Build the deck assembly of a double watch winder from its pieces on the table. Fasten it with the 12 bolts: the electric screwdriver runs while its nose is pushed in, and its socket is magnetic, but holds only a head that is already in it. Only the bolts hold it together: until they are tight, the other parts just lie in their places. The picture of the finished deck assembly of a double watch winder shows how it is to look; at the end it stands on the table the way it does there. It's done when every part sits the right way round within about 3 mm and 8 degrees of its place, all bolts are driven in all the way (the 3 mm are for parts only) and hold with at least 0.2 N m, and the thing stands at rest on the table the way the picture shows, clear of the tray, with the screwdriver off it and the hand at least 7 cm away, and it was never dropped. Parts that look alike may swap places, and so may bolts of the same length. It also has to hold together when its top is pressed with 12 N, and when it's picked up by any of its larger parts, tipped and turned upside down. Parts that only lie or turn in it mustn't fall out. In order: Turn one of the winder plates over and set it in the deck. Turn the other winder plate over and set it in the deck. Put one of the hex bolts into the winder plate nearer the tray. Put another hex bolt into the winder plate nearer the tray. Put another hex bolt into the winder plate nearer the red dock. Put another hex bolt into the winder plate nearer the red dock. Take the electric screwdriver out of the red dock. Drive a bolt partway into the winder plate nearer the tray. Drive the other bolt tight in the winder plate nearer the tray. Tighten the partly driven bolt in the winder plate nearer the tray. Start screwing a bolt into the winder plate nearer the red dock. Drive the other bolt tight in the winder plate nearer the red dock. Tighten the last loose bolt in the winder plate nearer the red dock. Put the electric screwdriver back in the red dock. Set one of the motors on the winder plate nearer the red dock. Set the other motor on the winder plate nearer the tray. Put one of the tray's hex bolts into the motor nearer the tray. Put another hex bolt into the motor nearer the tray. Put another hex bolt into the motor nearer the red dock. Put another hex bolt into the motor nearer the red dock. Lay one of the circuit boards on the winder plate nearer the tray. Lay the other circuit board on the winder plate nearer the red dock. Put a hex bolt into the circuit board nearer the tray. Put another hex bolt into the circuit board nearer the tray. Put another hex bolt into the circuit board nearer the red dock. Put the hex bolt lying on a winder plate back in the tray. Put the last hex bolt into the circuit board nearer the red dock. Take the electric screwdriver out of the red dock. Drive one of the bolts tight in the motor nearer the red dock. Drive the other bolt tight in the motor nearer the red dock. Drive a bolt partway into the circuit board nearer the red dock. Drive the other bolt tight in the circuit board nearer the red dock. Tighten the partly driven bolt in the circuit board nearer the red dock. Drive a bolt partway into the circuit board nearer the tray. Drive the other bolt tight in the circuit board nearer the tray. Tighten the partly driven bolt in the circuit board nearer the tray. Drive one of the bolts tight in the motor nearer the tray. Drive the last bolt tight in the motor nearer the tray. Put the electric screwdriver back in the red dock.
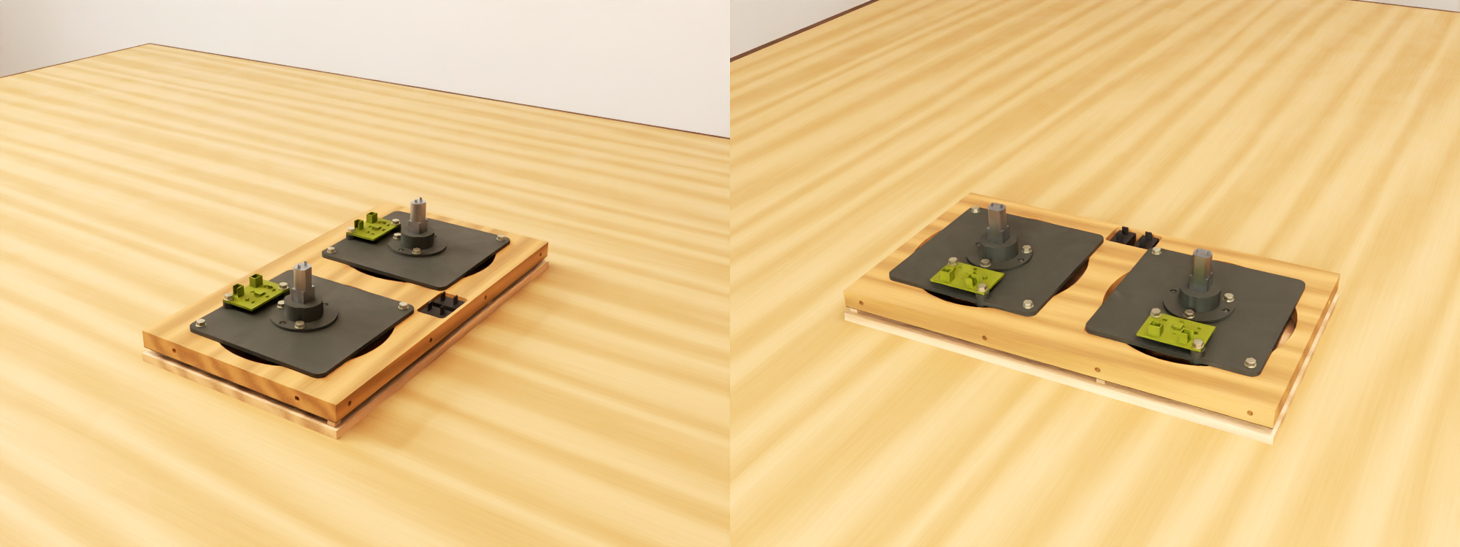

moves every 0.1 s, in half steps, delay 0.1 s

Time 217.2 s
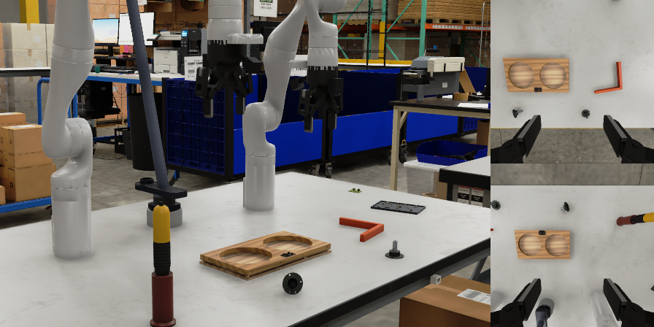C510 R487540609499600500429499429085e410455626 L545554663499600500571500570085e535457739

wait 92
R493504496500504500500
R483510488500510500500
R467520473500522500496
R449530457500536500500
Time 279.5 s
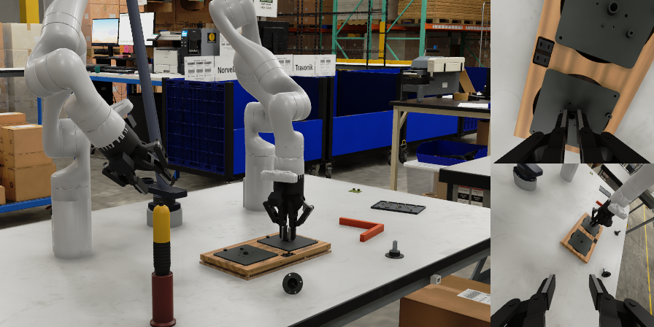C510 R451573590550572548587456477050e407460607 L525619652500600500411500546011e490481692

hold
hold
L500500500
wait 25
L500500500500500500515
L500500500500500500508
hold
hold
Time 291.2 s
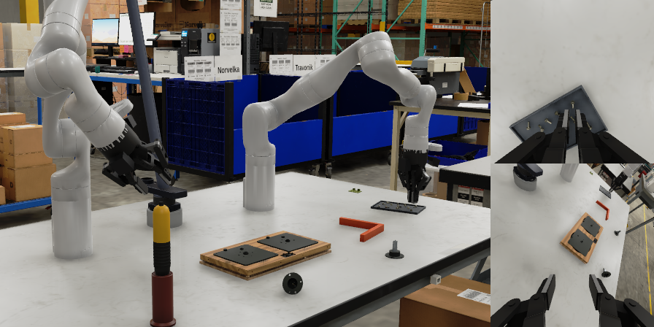C510 R451573590550572548587456477050e407460607 L631621761500600500549500413008e586508706

L500502500500500500500
hold
L500500500
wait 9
L501500501
L504502504500498500492
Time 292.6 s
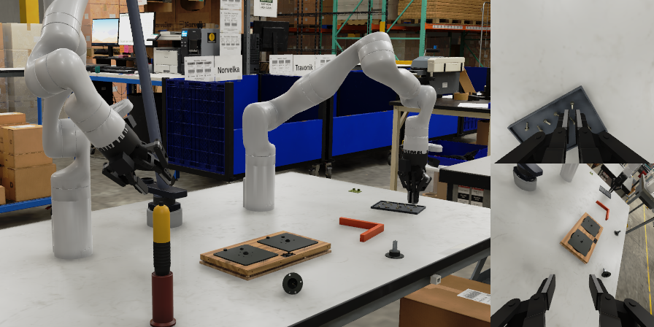C510 R451573590550572548587456477050e407460607 L631621761500600500549500413008e586509706

L507506507
L508508509500498500500
L508510509500498500500
L505510506500498500500
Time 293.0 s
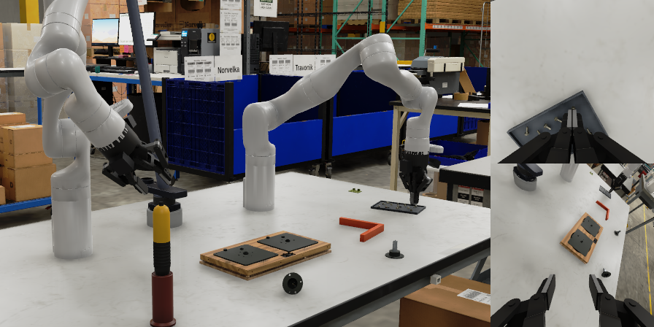C510 R451573590550572548587456477050e407460607 L633622763500600500550500413000e588510707

L506508503
L508504503
L508504506
L508504506
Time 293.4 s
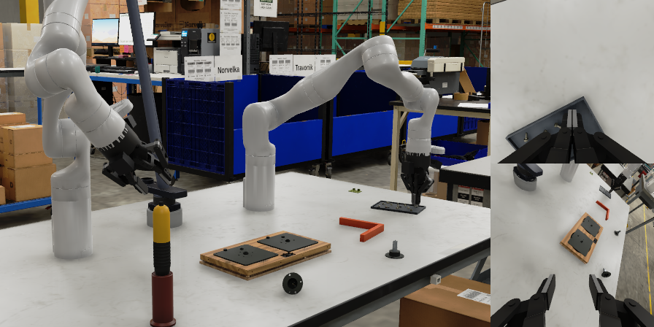C510 R451573590550572548587456477050e407460607 L635623764500600500551500414000e590511708

L506502503
L501498501500500500514
L496494498500500500507
L490488493500500500509
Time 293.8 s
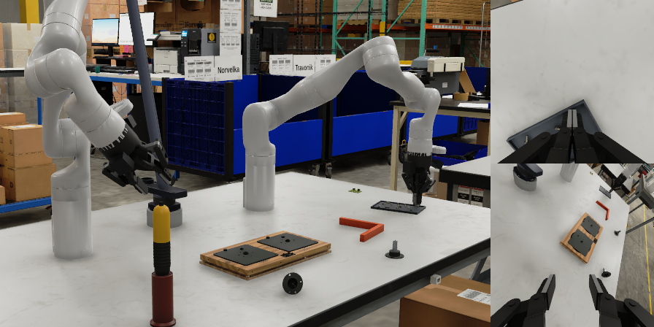C510 R451573590550572548587456477050e407460607 L635623764500600500551500414013e590511709

L486490488
L485494487
L488498490
hold
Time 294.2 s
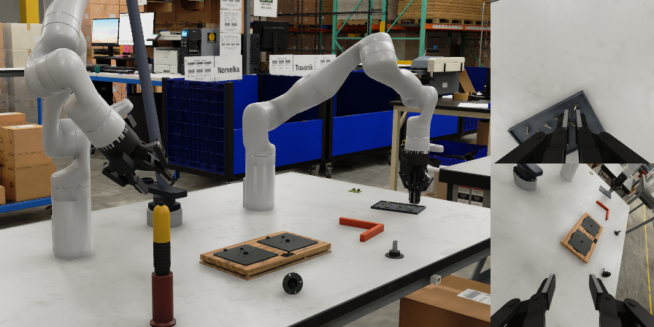C510 R451573590550572548587456477050e407460607 L632621761500600500550500414008e587508707

L497500500
hold
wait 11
L500500500500504500500
L501500499500512500500
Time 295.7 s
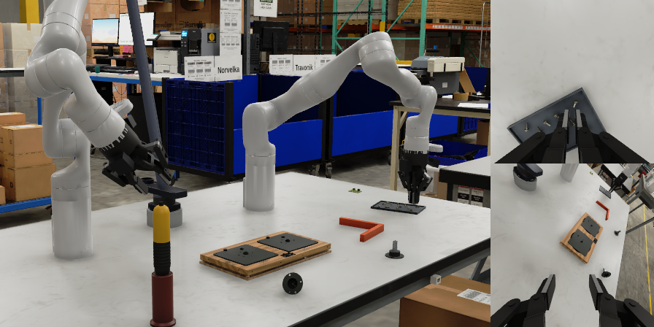C510 R451573590550572548587456477050e407460607 L632621761500600500549500413008e587508706

L501504499500526500500
L503508500500540500500e501496507
L503510503500538500500
L501512501500526500500
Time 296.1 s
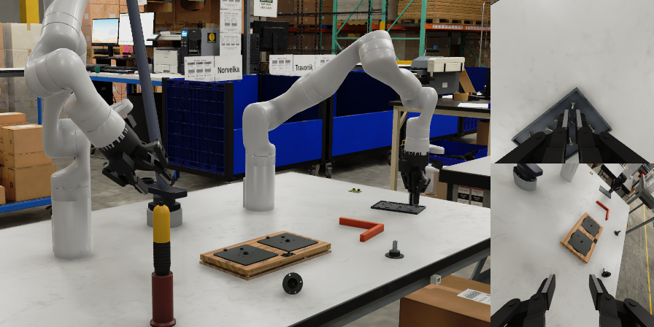C510 R451573590550572548587456477050e407460607 L632623761500600500527500404008e587507708

L500512500500514500500
L503510500
L501508501
L500506500
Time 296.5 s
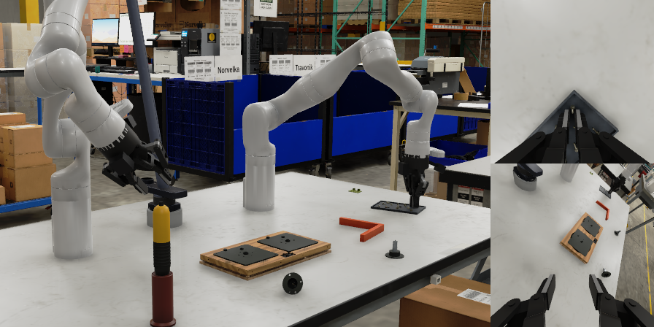C510 R451573590550572548587456477050e407460607 L633625762500600500521500402008e588508709

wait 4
L499504499500500500495
hold
hold
L499500499
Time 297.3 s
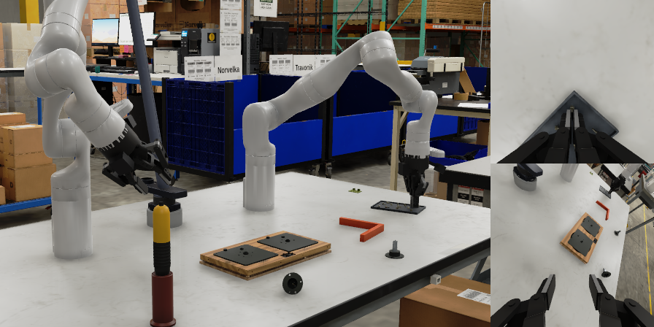C510 R451573590550572548587456477050e407460607 L632625762500600500521500402002e588508709

hold
hold
L500504500
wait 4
R501500501
R510502507501502501500 L500500500
R521502519503502503495 L499492499
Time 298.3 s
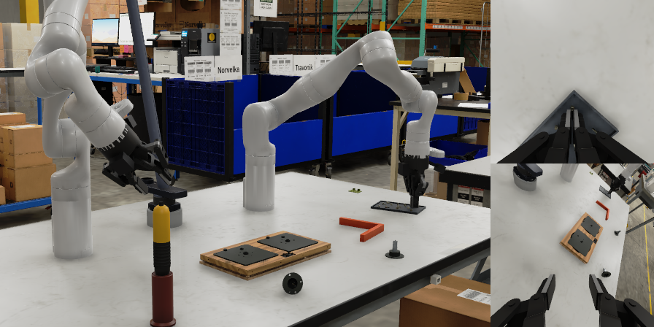C510 R453574591549572549587457476050e407460608 L632625762500600500521500402002e588508709

R541506535504502504500 L496474496500504500500
R559508552505504506491 L489456488497512500500e479470498
R569508562504504507500 L471452469491528503500
R573504566504506507496 L451454450488546505500
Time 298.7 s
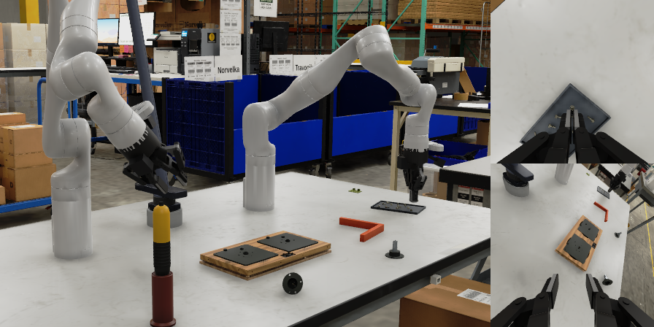C510 R463575600548572550588461473041e411459612 L629617758500600497511497401002e583501709

R574504568504506507500 L436460437486558505500e444412531
R573506566507506507495 L429466432483564505500e440396562
R571506565505506506500 L427468431480566502500e441400577
R571508565504506507497 L428468428479566501500
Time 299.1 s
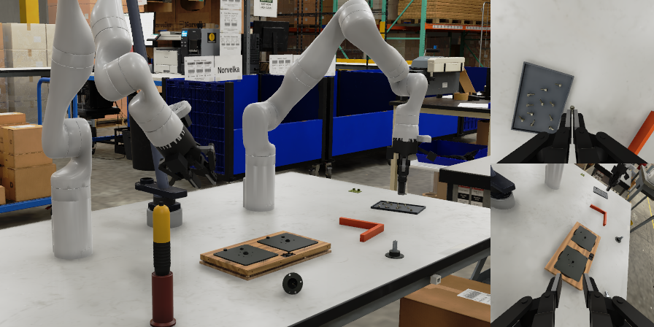C510 R479577615546573552589467468032e416458617 L614609744493599486465485407002e571481720

R571508565504504507500 L427470431479564498500e450436560
R569508562504504507495 L429474432476564498500
R570508561505506506500 L433476434476562495500e461454564
R571508559505506506496 L432478432476560495500e468460571
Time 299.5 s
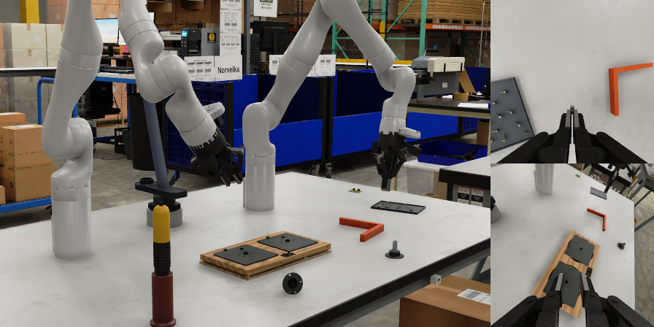C510 R494578628543573553589474464023e422459620 L599604730487596475426474438002e560469732

R571510559504506507500 L434478433475560491500e470464574
R573512561504506507496 L436476434474558489500
R573512561505506506500 L436476434474556489500e476480547
R570510558505504506500 L436478431472556488500e485484552
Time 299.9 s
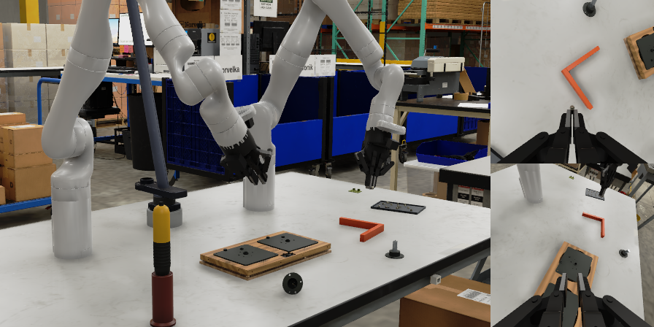C510 R510581642541574554589481459015e432462622 L585599715481592465406473481002e554462744

R569506556503504506497 L436482434471554486500e491488555
R564508558503506506500 L436482437471552486500e495492554
R564506558504506504500 L436482440471550486500e502496552
R564508558505506506500 L441484443471546483500e508502550
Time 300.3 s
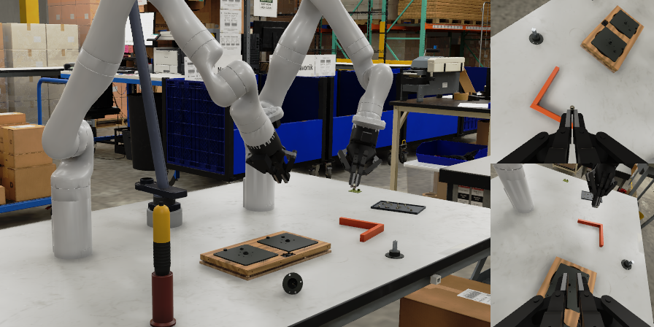C510 R524583654539574555589486456012e442466625 L571595702475586456404484524002e552460755

R567502558504504507500 L444490446471542483500e520508547
R569504562504504507500 L456494459478534488500
R570506563504506507500 L473496474485522492500e518508519
R571508565504506507500 L488500487492510497500
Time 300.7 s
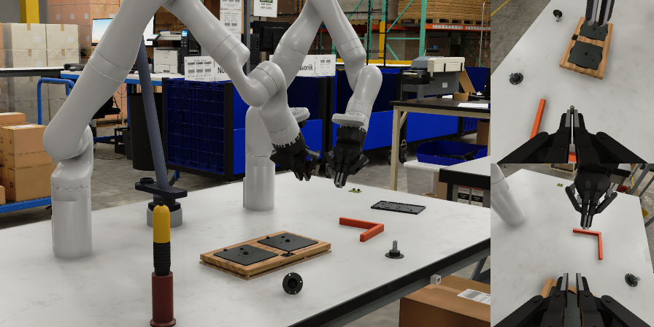C510 R538584667536574556588493453012e453471631 L561593693471581450413500550002e555461762

R571508562505506506500
R563514556504504504500 L500502500
R551520551503504503500
R535522538501504501500
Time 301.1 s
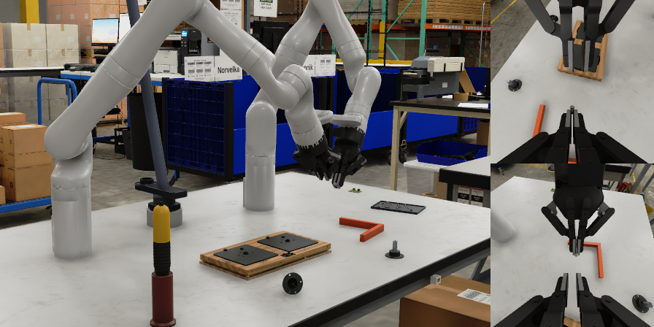C510 R552587680534574557587499450012e463479637 L561594692470581449414501551002e556462762

R520522525
R509518513
R505510509
R504504502500500500500
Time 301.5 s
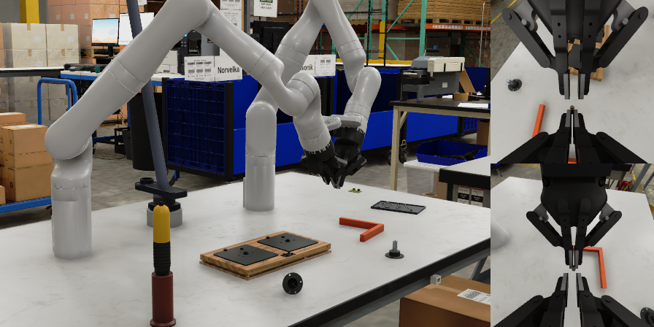C510 R555590684535574557586499449012e466481639 L561594692470581449414500551002e556462762

hold
hold
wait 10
R500502500
R501504501
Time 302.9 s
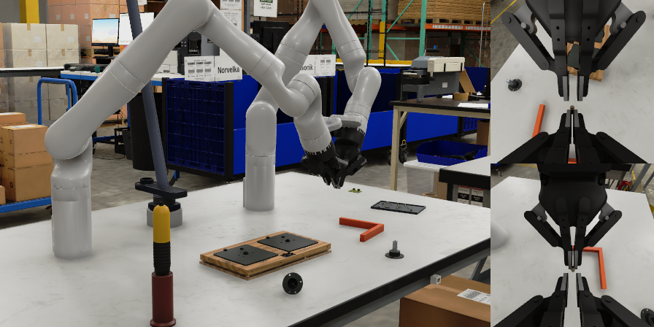C510 R555590684535574557586499449012e467482639 L561594692470581449414500550002e556462762

R501506504
R504508507
R505508509
R504510507
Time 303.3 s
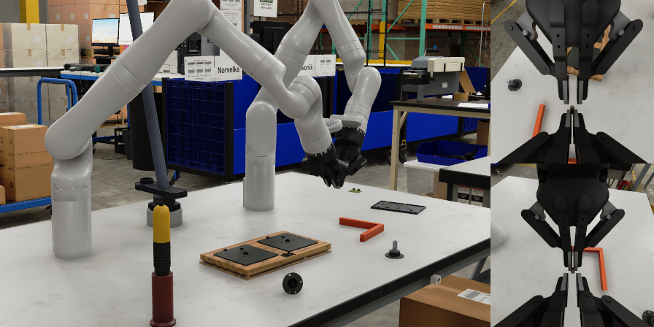C510 R556592685534574557586499449012e468483640 L561594692470581449414500550002e556462762

R503506506
R501504504
hold
hold
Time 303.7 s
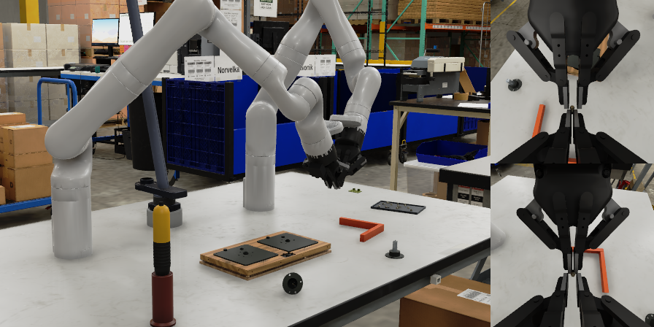C510 R557593686534574557586499449012e469484640 L561594692470581449414500550002e556462762

hold
hold
R500500500500500500488
hold
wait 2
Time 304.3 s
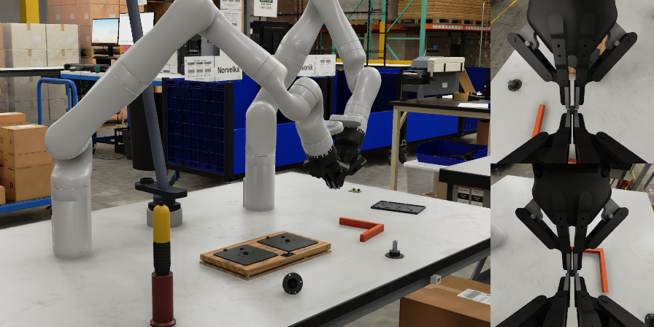C510 R557593686535574557586499449005e469484640 L561594692470581449414500551002e556462763

hold
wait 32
L501500499500500500514
L501500499500500500503
hold
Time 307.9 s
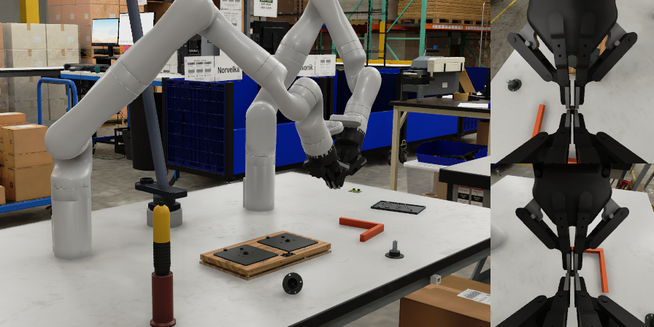C510 R556593686534574557586499449005e469484640 L561594692471581449414501551021e556462762

R502498496 L498500504
R500494492 L503498509
R495486486 L509492516
R490480477499500501500 L516486523
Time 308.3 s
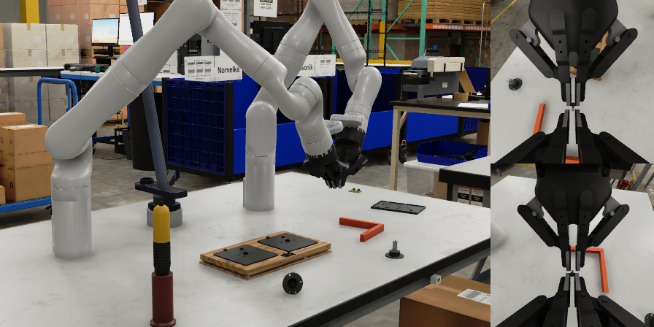C510 R556592685534574557586499449005e468483639 L562593694470581449414500551008e555462763

R483488461488502508500 L525488539502504496500
R476502445478502515500 L535498552505510490500
R470520438468504521500 L546510564508518485500
R467534429459506527500 L555522571511522479500
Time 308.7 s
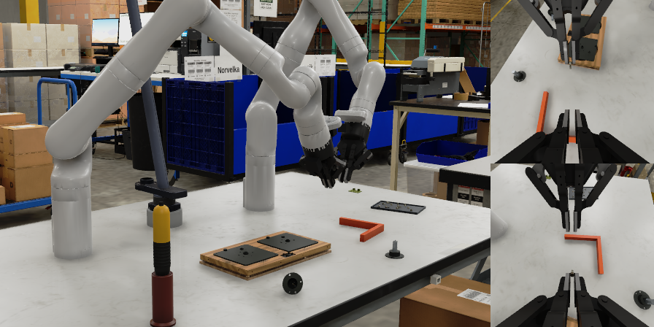C510 R550593672526587542585501447005e465480644 L571593707474585454419506558008e553461766

R469542425456506530500 L560530576512526478500
R468542418454506529500 L561530577514528476500
R469544422454506529500 L561530580514530476500
R473550433457506527500 L561530580515530478500
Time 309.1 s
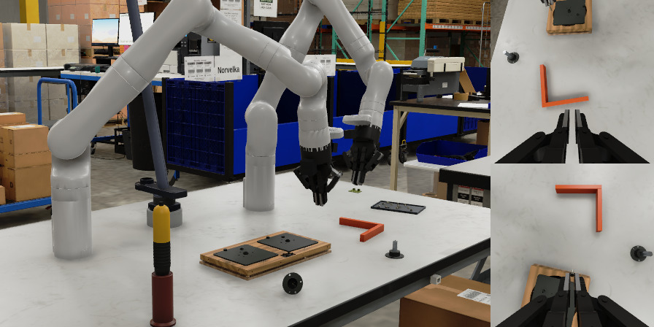C510 R544600657510598516582501443005e469484657 L582598721480591465432513573008e555462768

R479558451468504519500 L564532580516530479500
R488558473481502509500 L564534580518532478500
R495550488491502505500 L562534581519532479500
R496540498 L561530580519532482500
